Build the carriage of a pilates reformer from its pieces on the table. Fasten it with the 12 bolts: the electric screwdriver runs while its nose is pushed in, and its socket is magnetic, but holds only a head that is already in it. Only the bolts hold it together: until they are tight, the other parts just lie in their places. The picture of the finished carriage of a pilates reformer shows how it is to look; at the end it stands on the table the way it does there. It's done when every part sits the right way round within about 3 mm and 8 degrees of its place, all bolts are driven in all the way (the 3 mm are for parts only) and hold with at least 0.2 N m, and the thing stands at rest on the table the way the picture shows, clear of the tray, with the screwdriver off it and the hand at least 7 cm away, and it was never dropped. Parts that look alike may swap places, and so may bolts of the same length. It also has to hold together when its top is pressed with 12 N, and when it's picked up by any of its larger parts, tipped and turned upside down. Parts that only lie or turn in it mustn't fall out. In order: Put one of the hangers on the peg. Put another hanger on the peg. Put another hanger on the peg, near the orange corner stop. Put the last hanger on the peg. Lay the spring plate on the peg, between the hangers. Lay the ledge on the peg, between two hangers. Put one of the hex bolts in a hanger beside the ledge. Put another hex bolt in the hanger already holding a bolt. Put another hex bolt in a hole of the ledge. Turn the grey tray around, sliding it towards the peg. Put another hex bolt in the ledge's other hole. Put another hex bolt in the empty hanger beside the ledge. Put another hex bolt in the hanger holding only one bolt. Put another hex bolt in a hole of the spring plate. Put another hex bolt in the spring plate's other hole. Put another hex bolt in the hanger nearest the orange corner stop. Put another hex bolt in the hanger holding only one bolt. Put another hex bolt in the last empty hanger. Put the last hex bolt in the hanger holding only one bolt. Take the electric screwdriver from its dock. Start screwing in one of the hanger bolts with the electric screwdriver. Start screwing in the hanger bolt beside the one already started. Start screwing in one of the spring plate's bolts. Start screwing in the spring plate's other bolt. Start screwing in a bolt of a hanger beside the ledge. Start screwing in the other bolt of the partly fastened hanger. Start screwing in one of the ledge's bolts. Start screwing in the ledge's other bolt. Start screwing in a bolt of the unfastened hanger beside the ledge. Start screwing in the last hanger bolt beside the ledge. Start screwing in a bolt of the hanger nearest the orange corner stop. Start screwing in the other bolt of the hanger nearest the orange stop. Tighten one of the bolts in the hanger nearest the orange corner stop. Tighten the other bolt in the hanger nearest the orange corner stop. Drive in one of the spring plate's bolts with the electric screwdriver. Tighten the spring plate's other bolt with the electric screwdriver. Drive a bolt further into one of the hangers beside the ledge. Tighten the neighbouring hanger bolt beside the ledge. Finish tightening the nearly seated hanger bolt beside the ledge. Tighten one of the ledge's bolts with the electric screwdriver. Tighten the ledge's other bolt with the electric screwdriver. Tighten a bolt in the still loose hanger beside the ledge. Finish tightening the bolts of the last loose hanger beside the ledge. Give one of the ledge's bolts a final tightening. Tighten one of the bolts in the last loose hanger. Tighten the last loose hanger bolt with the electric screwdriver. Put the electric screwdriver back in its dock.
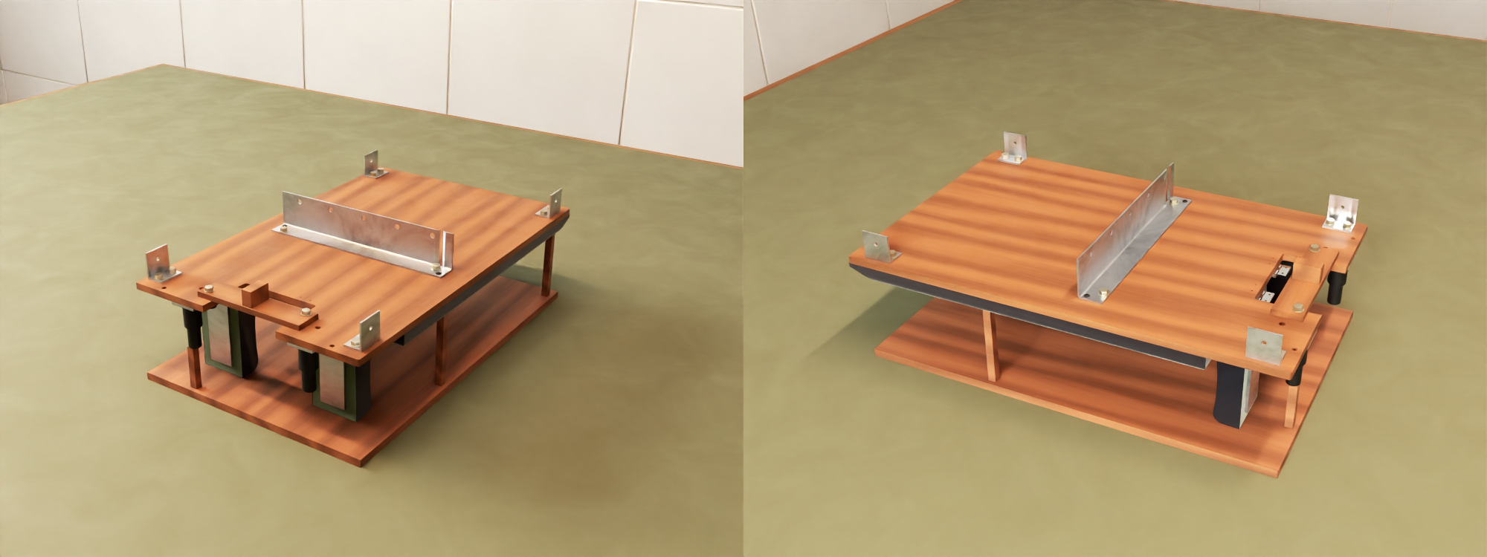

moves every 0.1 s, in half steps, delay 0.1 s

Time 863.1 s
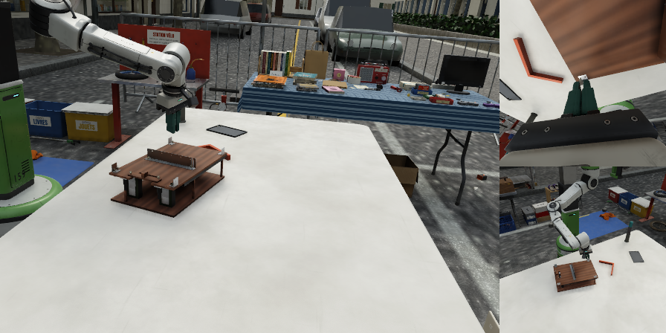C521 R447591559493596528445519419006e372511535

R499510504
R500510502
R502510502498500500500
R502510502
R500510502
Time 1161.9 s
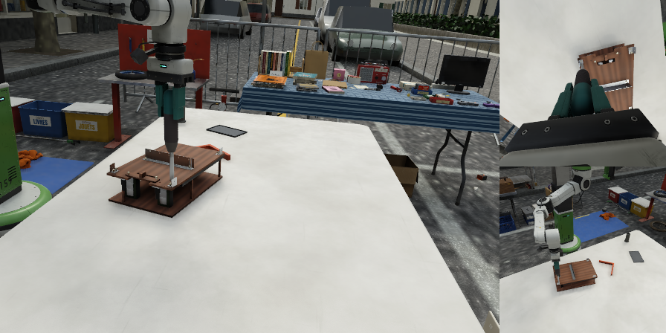C521 R458561486501600499410501543032e380496515

R502488500
hold
hold
R504496499
R507496497
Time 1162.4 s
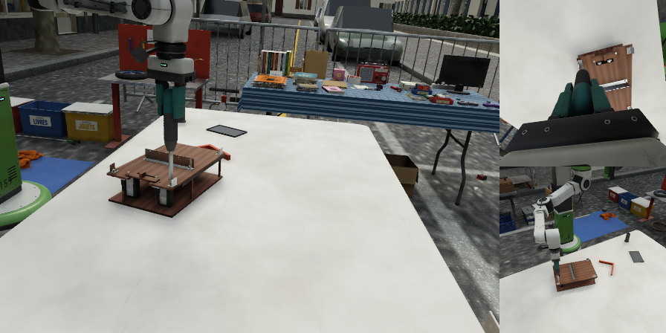C521 R458560486500600500410500543032e381495515

R505496497
R500498498
R500500500
R500502500
hold
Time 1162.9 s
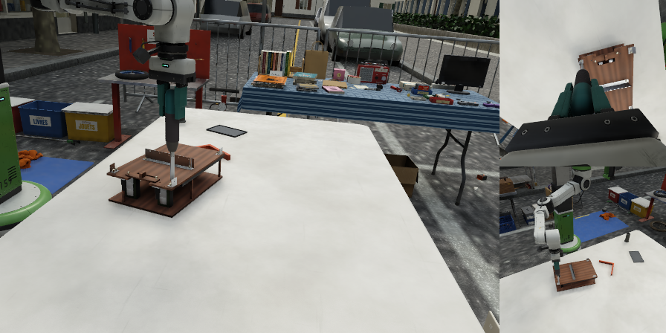C521 R459560485500600500410500543032e382495515

hold
R498498502
hold
hold
R500498500
hold
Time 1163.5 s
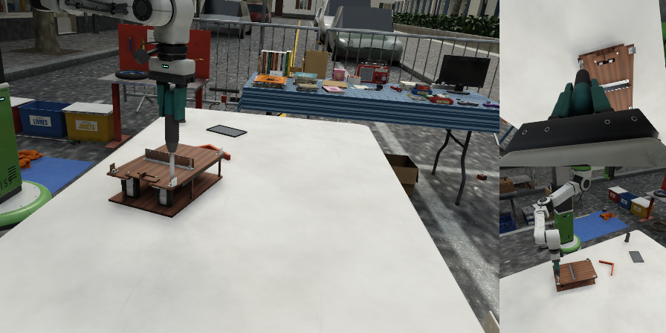C521 R459560485500600499410500543032e382495515

hold
hold
R500498500500478500500
R498498500500442500500
R498500500500416500500
